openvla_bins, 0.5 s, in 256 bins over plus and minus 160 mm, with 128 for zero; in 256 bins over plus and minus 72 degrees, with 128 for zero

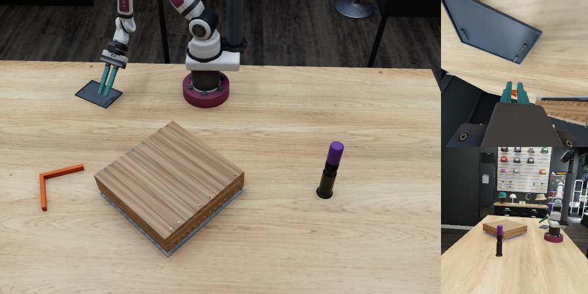R -404 -190 1537, -32 95 5, 94 33 -7, 11. Camera 1080, -1 -67 -74

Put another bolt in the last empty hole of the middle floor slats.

125 131 158 125 155 134 34
